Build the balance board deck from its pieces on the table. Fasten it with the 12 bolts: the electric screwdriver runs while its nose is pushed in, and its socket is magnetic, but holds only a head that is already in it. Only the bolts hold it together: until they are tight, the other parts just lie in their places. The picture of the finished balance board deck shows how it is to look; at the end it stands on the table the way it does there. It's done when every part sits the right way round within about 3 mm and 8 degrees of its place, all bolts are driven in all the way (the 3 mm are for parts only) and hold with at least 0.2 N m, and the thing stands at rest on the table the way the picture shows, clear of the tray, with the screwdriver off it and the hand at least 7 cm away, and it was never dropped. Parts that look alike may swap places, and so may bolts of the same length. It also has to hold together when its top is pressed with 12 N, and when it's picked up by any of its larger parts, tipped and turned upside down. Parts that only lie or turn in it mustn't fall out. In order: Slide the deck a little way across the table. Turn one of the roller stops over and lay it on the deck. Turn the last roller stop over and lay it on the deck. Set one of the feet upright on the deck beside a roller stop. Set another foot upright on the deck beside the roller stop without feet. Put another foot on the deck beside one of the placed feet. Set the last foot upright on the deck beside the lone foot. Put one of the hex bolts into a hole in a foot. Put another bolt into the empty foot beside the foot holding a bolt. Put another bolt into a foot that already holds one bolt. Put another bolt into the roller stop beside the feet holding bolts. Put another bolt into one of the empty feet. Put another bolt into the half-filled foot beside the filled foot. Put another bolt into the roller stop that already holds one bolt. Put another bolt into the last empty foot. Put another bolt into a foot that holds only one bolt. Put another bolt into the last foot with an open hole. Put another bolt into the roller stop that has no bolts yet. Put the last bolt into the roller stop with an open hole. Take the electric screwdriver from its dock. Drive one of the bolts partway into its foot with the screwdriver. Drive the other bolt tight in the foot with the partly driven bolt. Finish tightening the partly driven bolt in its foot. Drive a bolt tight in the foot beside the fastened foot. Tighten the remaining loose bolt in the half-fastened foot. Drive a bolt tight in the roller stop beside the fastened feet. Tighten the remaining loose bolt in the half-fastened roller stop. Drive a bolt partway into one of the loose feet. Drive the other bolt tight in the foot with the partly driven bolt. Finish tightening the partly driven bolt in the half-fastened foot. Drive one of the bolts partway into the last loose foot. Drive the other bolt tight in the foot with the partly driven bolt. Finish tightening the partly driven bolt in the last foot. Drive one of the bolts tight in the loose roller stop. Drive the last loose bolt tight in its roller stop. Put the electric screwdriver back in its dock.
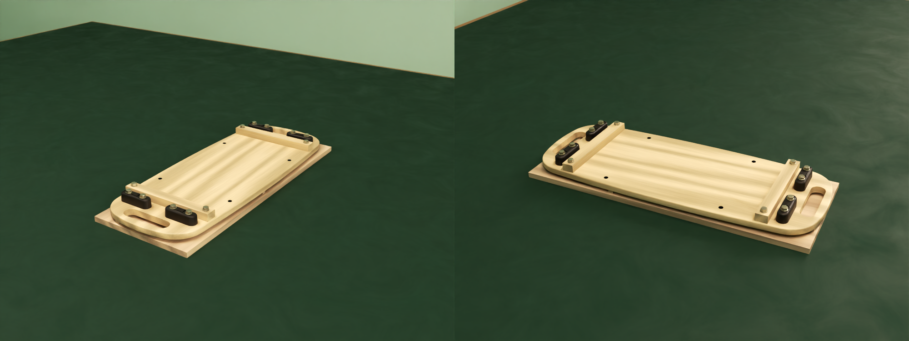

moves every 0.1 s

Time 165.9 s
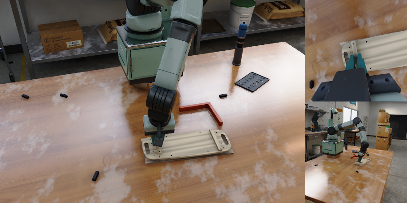C537 R507685444496597526599501515012e530565477

R500502501
R500504501500499499500
R500506501
R500506501
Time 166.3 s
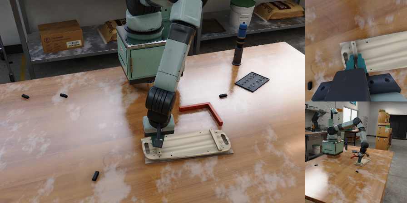C537 R507687445496597526599500515012e529566476

R500504501
R500502501
R500501500
R500501500
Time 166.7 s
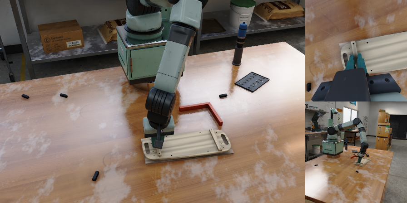C537 R507688445496597526599500515012e529567476

R500501500
R500501500
R500501500
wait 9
R500501499
R500501498
R500501498
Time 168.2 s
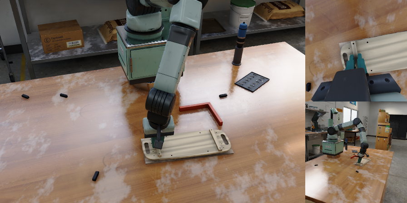C537 R507688445496597526599500515012e529567476

R500501498
R501501498
R501501498
hold
